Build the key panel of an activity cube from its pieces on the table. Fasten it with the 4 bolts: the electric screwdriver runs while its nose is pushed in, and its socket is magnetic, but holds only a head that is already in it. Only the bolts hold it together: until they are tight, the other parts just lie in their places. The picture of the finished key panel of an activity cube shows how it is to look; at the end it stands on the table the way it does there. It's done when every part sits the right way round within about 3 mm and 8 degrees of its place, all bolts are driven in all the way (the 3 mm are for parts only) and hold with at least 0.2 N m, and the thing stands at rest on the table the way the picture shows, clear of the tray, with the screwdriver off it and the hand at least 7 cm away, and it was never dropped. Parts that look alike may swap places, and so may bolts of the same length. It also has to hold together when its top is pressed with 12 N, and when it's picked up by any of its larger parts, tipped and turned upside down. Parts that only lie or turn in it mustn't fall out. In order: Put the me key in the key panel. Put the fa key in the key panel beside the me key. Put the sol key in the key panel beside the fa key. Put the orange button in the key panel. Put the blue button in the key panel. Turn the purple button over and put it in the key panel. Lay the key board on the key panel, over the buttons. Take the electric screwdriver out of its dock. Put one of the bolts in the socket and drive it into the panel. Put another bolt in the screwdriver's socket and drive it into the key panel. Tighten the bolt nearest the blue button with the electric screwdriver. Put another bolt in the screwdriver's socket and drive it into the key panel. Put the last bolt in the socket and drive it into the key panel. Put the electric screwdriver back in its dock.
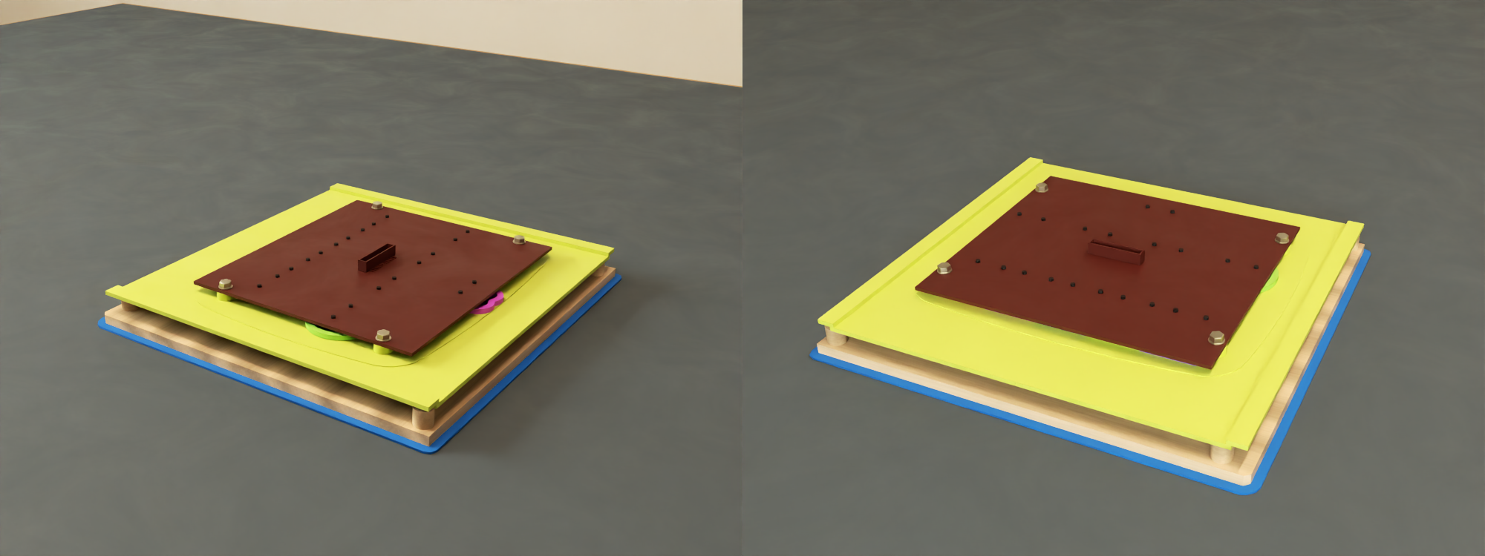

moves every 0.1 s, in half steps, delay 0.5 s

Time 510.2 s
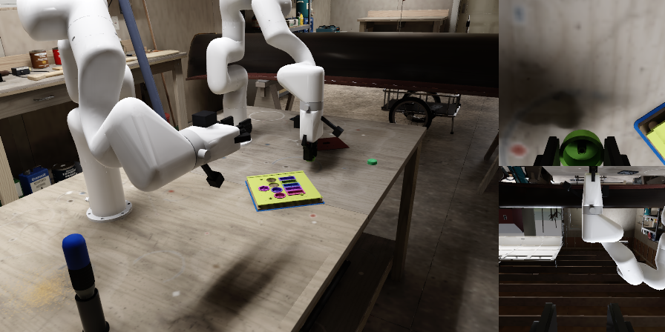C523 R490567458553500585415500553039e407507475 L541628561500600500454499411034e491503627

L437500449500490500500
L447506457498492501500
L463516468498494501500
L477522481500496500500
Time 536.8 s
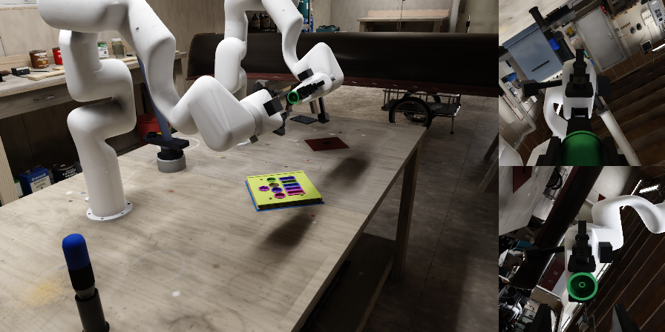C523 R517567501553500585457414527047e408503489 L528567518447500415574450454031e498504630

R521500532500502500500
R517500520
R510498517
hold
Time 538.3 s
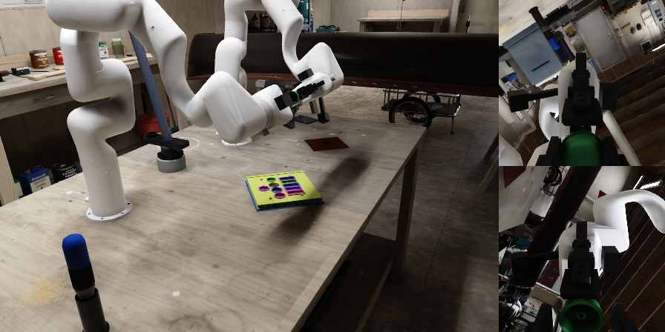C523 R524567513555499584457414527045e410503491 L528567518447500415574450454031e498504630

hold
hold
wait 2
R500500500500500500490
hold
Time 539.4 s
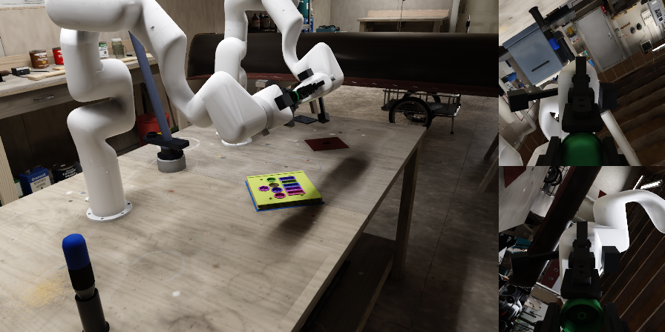C523 R524567512555499584457414527034e410503491 L528567518447500415574450454031e498504630

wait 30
L500500500500500500515
L500500500500500500513
hold
hold
hold
R497500495 L504500507
R491500489 L508500514
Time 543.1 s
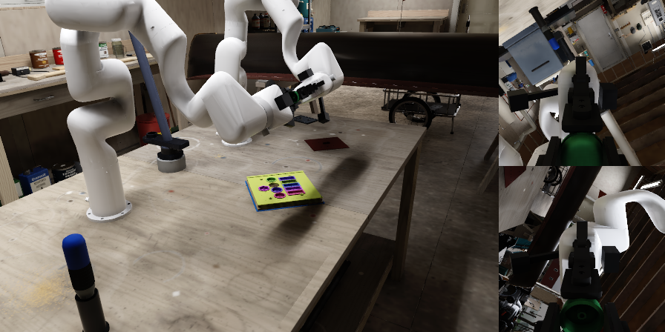C523 R524567512555499584457414527034e410503491 L528567518447500415574450454034e498504630

R486504480497500499500 L519502528499500498500
R482510478492500498500 L523502540500500496503
R484520484478498494500 L529506550498502485500
R485532495465496492500 L527510554495504473496
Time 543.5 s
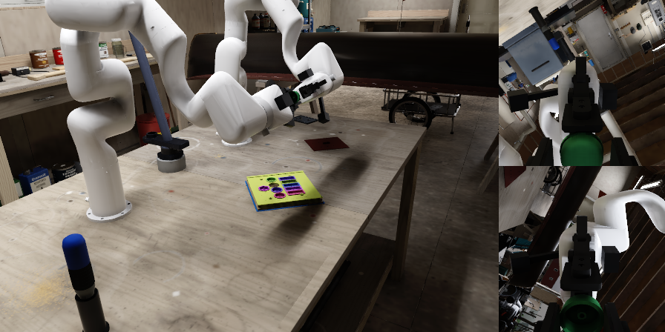C523 R524567512554499584457414527034e410503490 L528567518447500415574450454044e498504630

R489544509453492491500 L526516557493504460500
R491554517446492490500 L520518551493506448493
R493556520440488489500 L520522551492508442500
R492558521438486490500 L520522551492512440500
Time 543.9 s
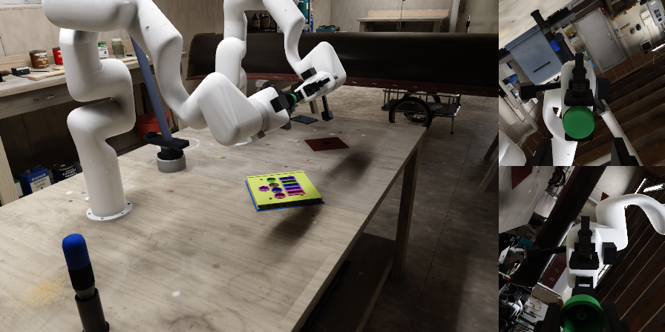C523 R521569508555504584456417533034e409503491 L532567526447502415571446454047e497503631

R492554518439484491500 L519524549493514441500
R491556524439480491500 L519522549493516441497
R492556521440476493500 L519522552494518443500
R492556521444474496500 L519522552494520443500
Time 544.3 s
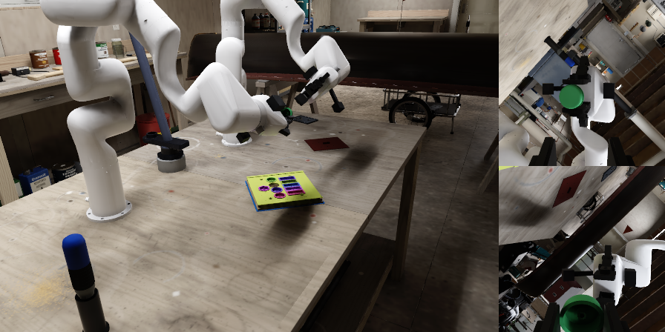C523 R519580511550532581446438558034e406502495 L537571537447516417545422456040e493502634

R493556520445470497500 L520522551494522443500
R492558518446468499500 L520524551495526445496
R493556520447466501500 L519522549496528446500
R493556523449464504500 L521522552496530446500
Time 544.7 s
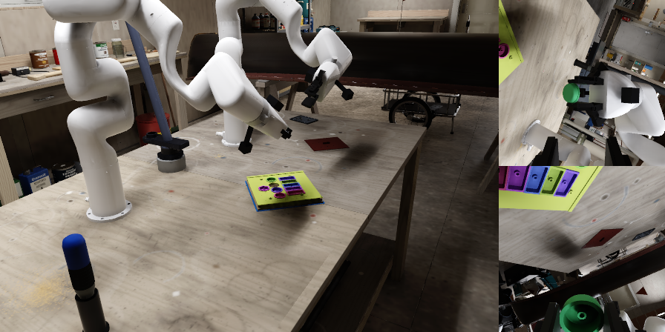C523 R517592515542561567433471568034e404501499 L541576548450535421503409458037e488501635

R493554523453462507500 L519522552497532448500
R492556521454460508500 L519524552497534448497
R491554519456458512500 L519522552498536450500
R490554518457458514500 L519522552501538453500
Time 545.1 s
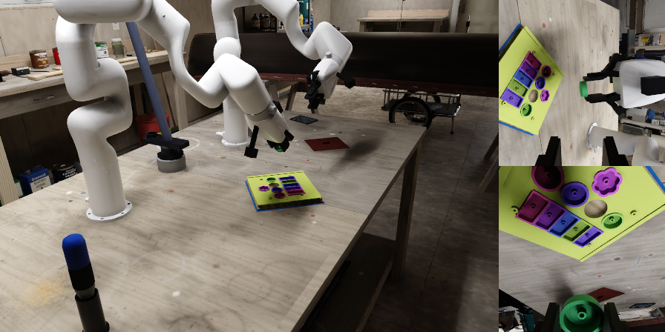C523 R515604519529583547418497557034e407502499 L546581559454552428459416466033e485501636

R490554515461462513500 L520522553501540453500
R493552511470470513500 L519522552502542455497
R495548507478478510500 L519522552504544456500
R496542505487488505500 L520520553505544458500e485500495
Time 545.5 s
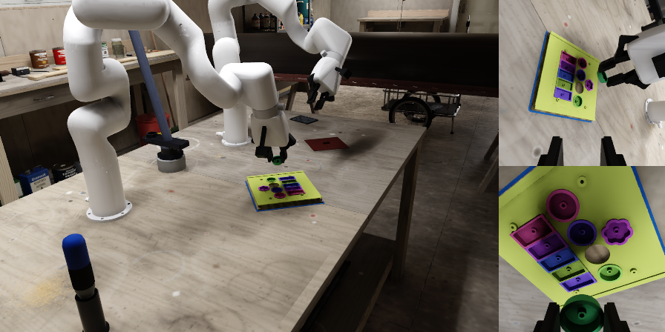C523 R514615524513596523405506530034e416504498 L550586570460567437424438482030e481501637

R499528503494494501500 L520520553506546462500
R500518500 L521522552507548464496
R501506502 L520522551508550463500
L521522552509552464500
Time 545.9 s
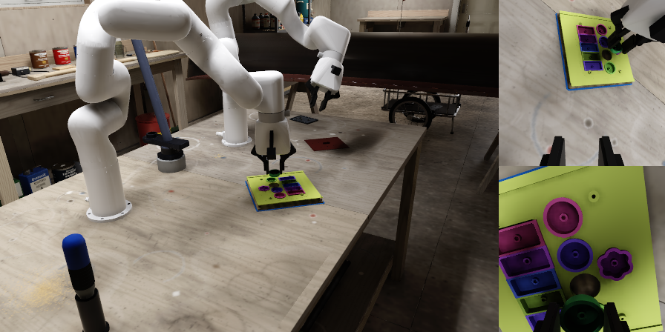C523 R512627526501600502400501506034e427509498 L554591582467580449406467509027e478501637

L521522552510552469500
L520522553511552471497
L520522553513552471500
R500500500 L521520552514552473500
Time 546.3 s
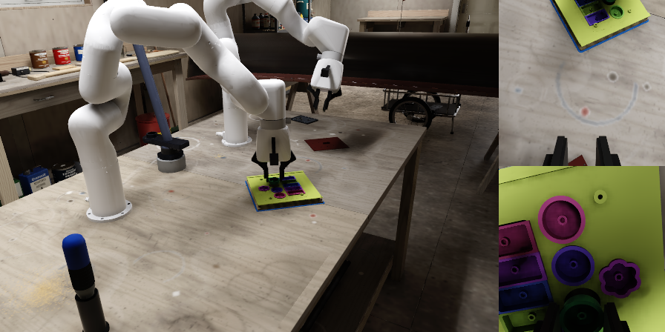C523 R512631527501600500400501503034e430511499 L559596595477591464411495545023e476501637

L519520552516554477500
L520520551517556478497
L517522545517550481500
L515524542514544485500
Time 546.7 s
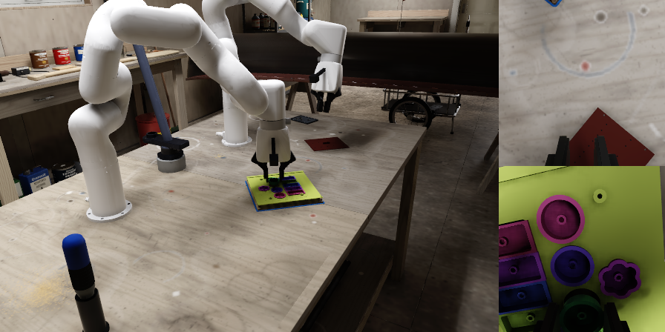C523 R512631527501600500400501503034e430511499 L563600605485596477432507573020e475501637

L511524531512534488500
L507522519509522492500
L503520510
L502514503502502499500
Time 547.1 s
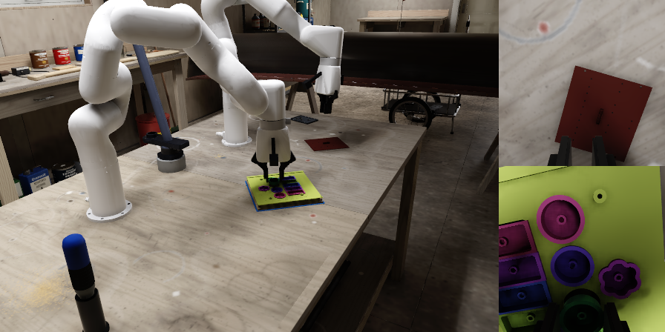C523 R512631527501600500400501503034e430511499 L567605615495600493466505594017e474501638

hold
L500502500
hold
hold
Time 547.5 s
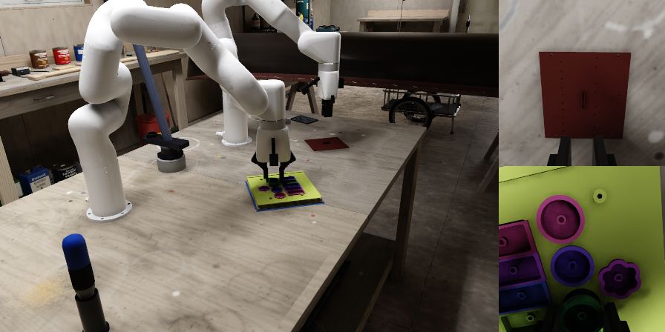C523 R512631527501600500400501503034e430511498 L569609620500600499484501599017e475501638

hold
hold
hold
hold
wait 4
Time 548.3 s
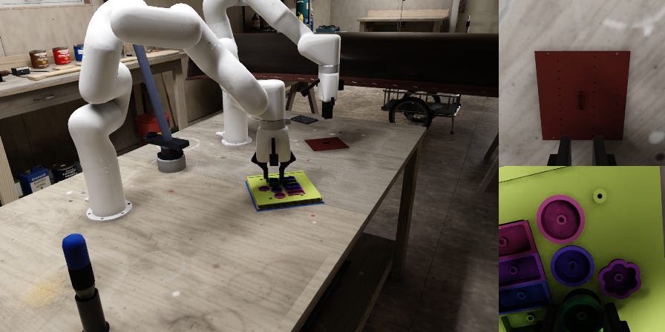C523 R512631527501600500400501503034e430511498 L569610620500600500484500599017e476501638

hold
hold
hold
hold
hold
R500504500
R500510500
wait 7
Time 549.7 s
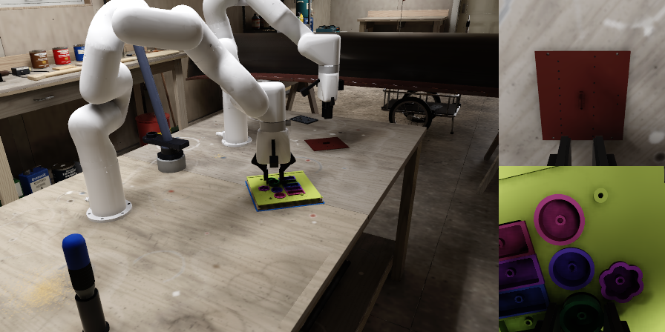C523 R512632527501600500400501503034e431511498 L569610620500600500484500599017e476501638

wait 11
R500504500
R500508500
hold
hold
hold
hold
hold
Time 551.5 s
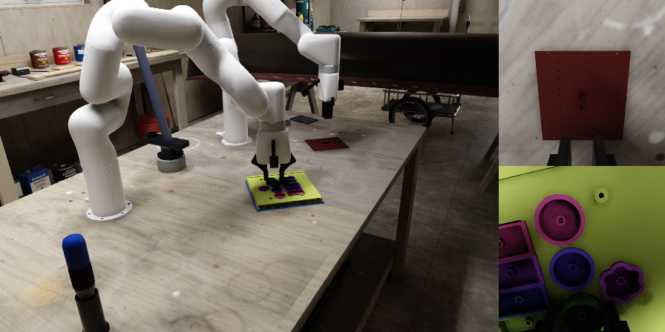C523 R512633527500600500400500503034e431511498 L569610620500600500484500599017e476501638

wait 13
R500504500
R500506500
R499506498
R500502500500500500514
R500502500500500500505
hold
hold
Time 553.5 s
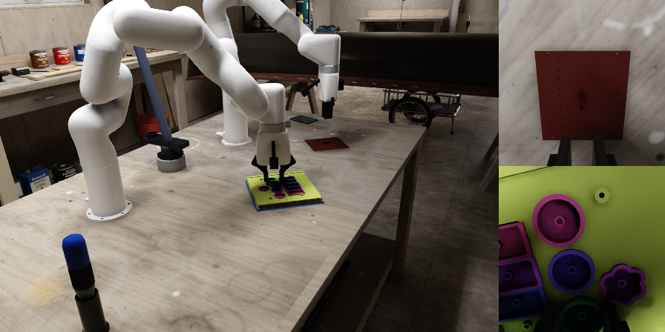C523 R512634527501600500400501503034e432512498 L569610620500600500484500599017e476501638

R502500499
hold
hold
hold
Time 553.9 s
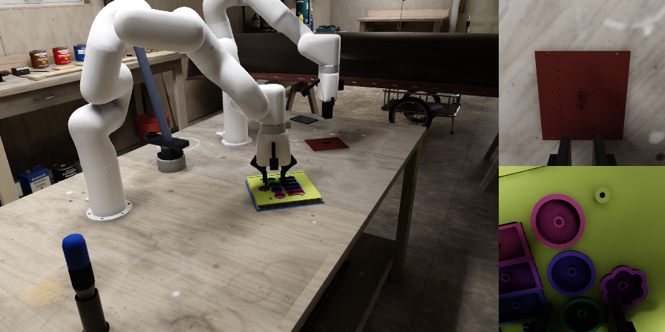C523 R512634527500600500400500503039e432512498 L569610620500600500484500599017e476501638

hold
hold
hold
hold
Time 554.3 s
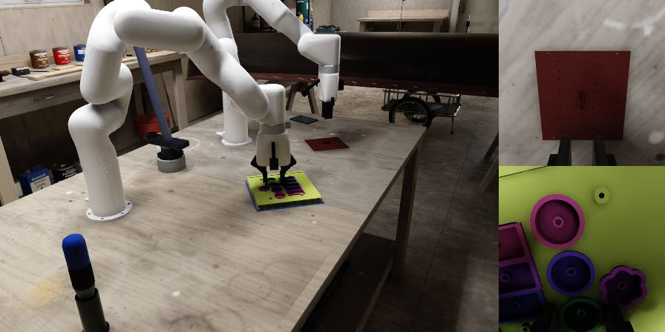C523 R512634527501600500400501503039e432512498 L569610620500600500484500599017e476501638

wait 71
R500498500
R500492500
R499484498
R495472491
R488464479500504500504
R477460460500506500500
R462466443501508502500
R456470429500510500500
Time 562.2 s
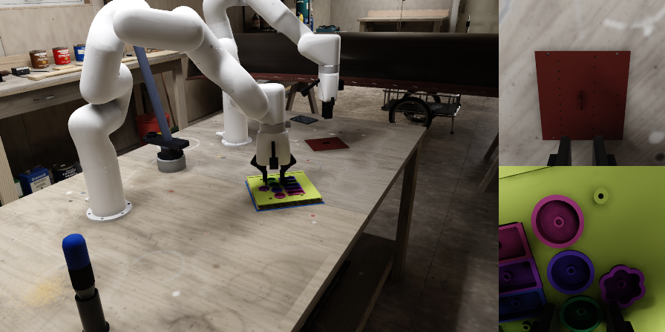C523 R512632526501600500400501503039e431511498 L569610620500600500484500599017e476501638

R450474423500512500500
R448472419501512502500
R447470417501512502500
R447474425500510500500
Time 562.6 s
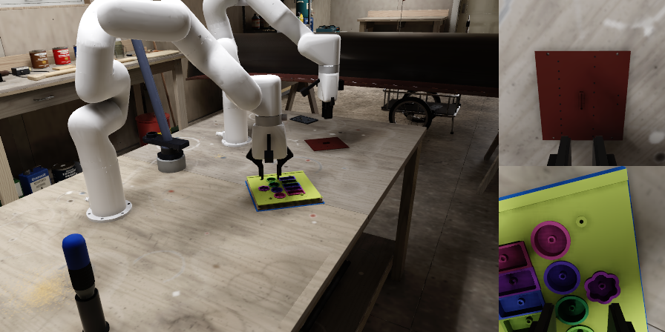C523 R507625519501600500400501507043e421506498 L569610620500600500484500599017e476501638

R446474423498512501505
R444472417499512503500
R446472420501512502503
R444472417500512500500
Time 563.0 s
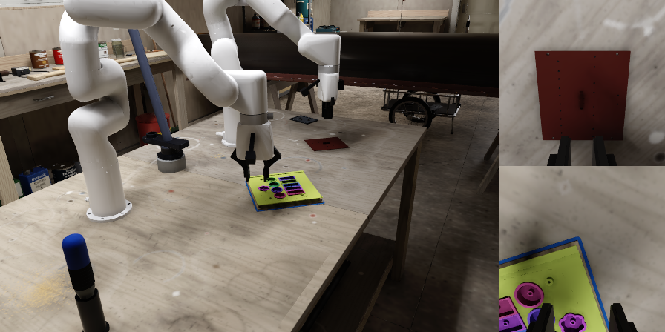C523 R496619502501600500401501516043e406502500 L569610621500600500484500599017e476501638

R449474421500512500504
R449474414499512503500
R452472414499512503504
R454472418500512500500
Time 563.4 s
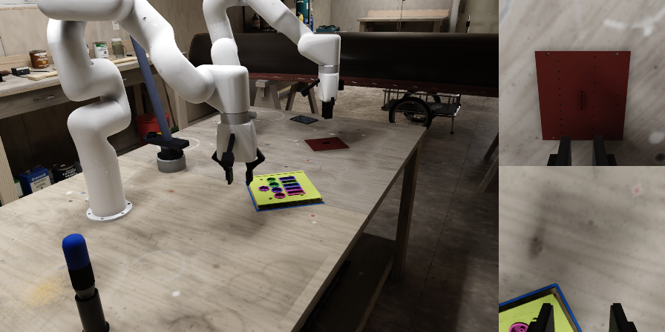C523 R484613484501600500403501525043e393501504 L569610620500600500484500599017e476501638

R452470414500512500500
R449472416498512501500
R449472416498512501503
R445472418501512502500
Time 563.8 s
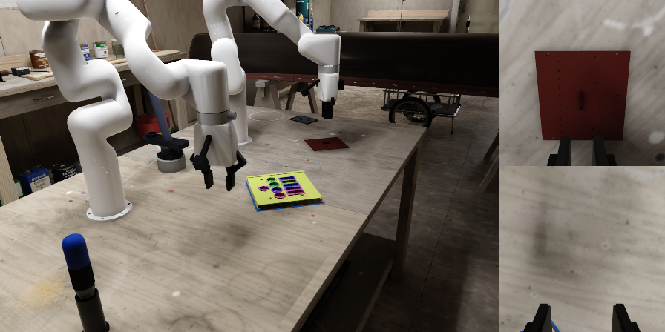C523 R473607467500600500405500533048e386501507 L569610621500600500484500599017e476501638

R447472422501512502500
R444474419498512501500
R446476423498512501500
R445474418500512500500
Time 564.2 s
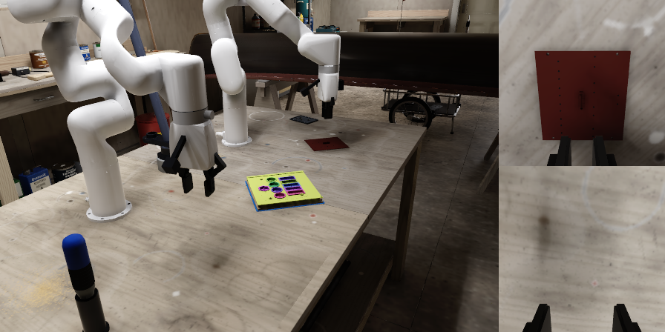C523 R462601449501600500409501541051e382502508 L569610621500600500484500599017e476501638

R448472419500512500503
R444472417498512501500
R446472420499512503504
R446472420501512502500
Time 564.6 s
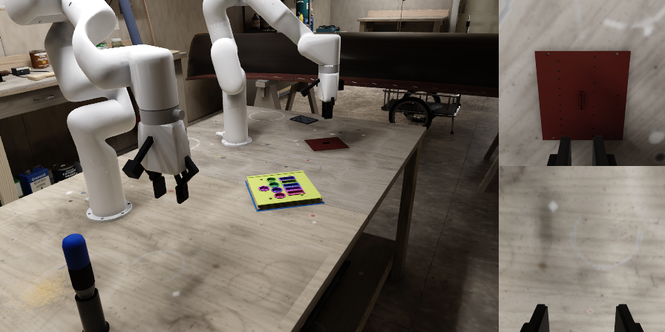C523 R451595432501600500413501549051e382502508 L569610620500600500484500599017e476501638

R448472419500512500500
R448474419500512500500
R449476421500510500500
R453478428500510500500
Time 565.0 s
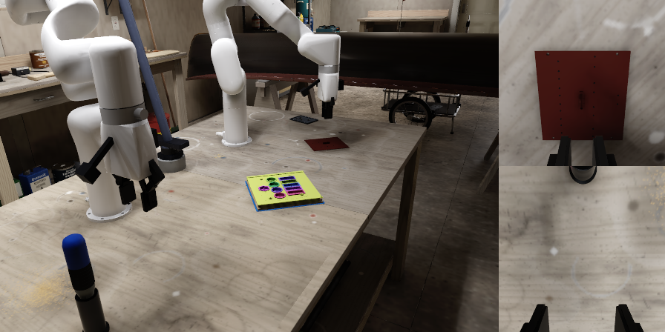C523 R439589414500600499417501556055e385501503 L569610620500600500484500599017e476501638

R463480441498508501504
R477486460498506501500
R486492476
R491498489500502500497
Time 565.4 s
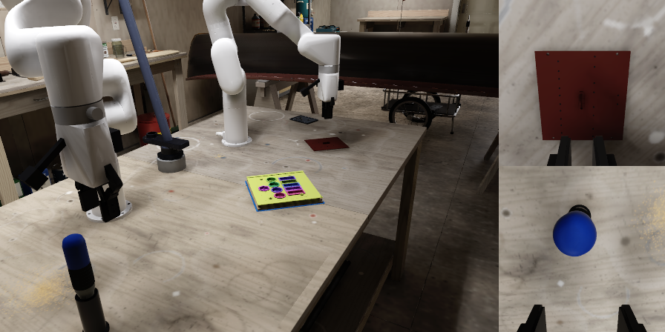C523 R428584397500600500422500563055e391501495 L569610620500600500484500599017e476501638

hold
hold
hold
hold
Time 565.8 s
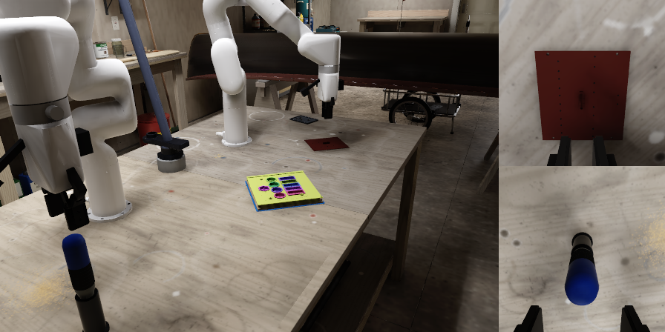C523 R422580388500600499426501567059e394501490 L569610620500600500484500599017e476501638

hold
hold
hold
hold
